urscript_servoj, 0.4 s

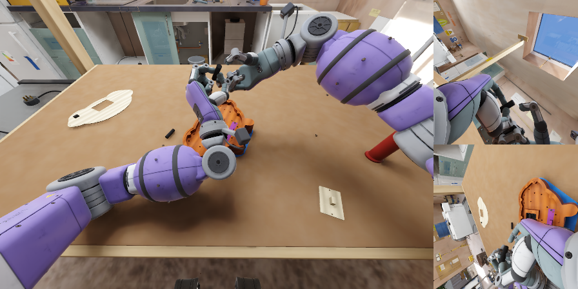R joints 110 37 -62 79 130 -71 86, 563 -6 987, -43 89 14, 38 31 -87, 31, tips 16 15 107, 16 79 108, 7 43 74, -10 40 66. L joints 85 20 -77 114 -64 -91 155, 568 -1 988, 88 -41 25, -29 -87 -41, 1, tips 18 -34 106, 19 -56 108, 6 -44 65, -10 -42 58. Torso joints 268. Base. Head 0 50. Camera 204 0 1145, 64 0 -77, 0 -100 0
servoj([1.9248, 0.6497, -1.0800, 1.3773, 2.2776, -1.2404, 1.5013]) # right
rq_move(172) # right
set_thumb([0.016, 0.015, 0.107]) # right
set_index([0.016, 0.079, 0.108]) # right
set_middle([0.007, 0.043, 0.074]) # right
set_ring([-0.010, 0.040, 0.066]) # right
servoj([1.4802, 0.3556, -1.3398, 1.9889, -1.1233, -1.5967, 2.7062]) # left
rq_move(253) # left
set_thumb([0.018, -0.034, 0.106]) # left
set_index([0.019, -0.056, 0.108]) # left
set_middle([0.006, -0.044, 0.065]) # left
set_ring([-0.010, -0.042, 0.058]) # left
set_torso([0.268])
set_base([0.000, 0.000, 0.0000])
set_head([0.0000, 0.8714])

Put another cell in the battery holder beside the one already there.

servoj([1.9383, 0.6491, -1.1077, 1.4037, 2.2849, -1.2021, 1.5273]) # right
set_thumb([0.015, 0.014, 0.106]) # right
set_middle([0.007, 0.044, 0.073]) # right
set_ring([-0.010, 0.040, 0.065]) # right
servoj([1.4790, 0.3557, -1.3405, 1.9869, -1.1238, -1.5963, 2.7086]) # left
rq_move(255) # left
set_thumb([0.019, -0.039, 0.105]) # left
set_index([0.020, -0.052, 0.106]) # left
